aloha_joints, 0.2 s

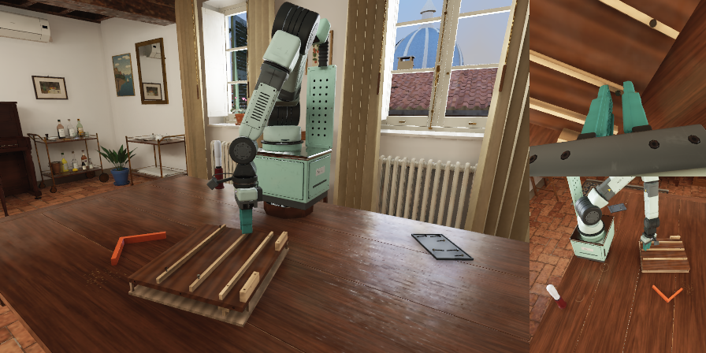R joints -41 50 -30 129 79 23 164, 343 61 69, 0 0 -100, -66 -75 0, 17. Camera 928 534 406, -80 -55 -24, -57 82 -1
[-0.711, 0.880, -0.519, 2.254, 1.379, 0.398, 2.865, 0.18]

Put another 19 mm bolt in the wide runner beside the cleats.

[-0.713, 0.869, -0.523, 2.257, 1.358, 0.398, 2.838, 0.18]
